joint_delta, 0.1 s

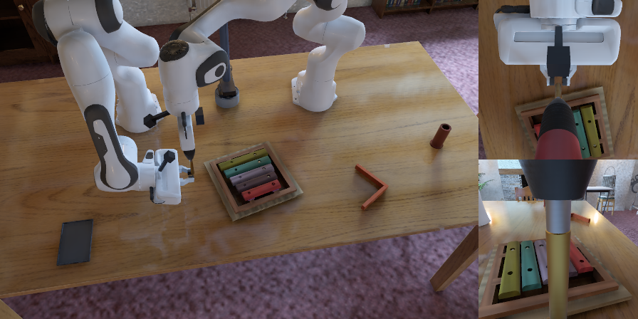R joints -19 27 15 142 82 76 13, 454 -186 109, 1 99 -15, 100 -1 0, 16. L joints 36 23 21 93 -9 65 -31, 454 -177 300, 0 0 -100, -100 0 0, 35. Camera 1261 -161 1137, -63 11 -77, 16 99 0

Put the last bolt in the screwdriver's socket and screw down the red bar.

R494497494501489506502500 L498494501498503507497490
